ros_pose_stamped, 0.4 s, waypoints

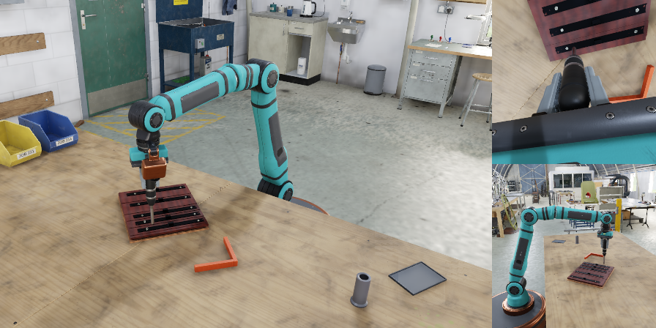R 781 -86 194, 0 0 -100, -81 58 0, 32. Base. Camera 1671 807 858, -77 -47 -43, -54 84 5
pose: {position: {x: 0.7810, y: -0.0857, z: 0.1940}, orientation: {x: -0.456, y: 0.890, z: 0.001, w: 0.001}}
gripper: {position: 0.0318}
base: {forward: 0.0000, left: 0.0000, turn_left: 0.000}

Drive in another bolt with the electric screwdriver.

pose: {position: {x: 0.7859, y: -0.0898, z: 0.1847}, orientation: {x: -0.456, y: 0.890, z: 0.000, w: 0.002}}
gripper: {position: 0.0000}
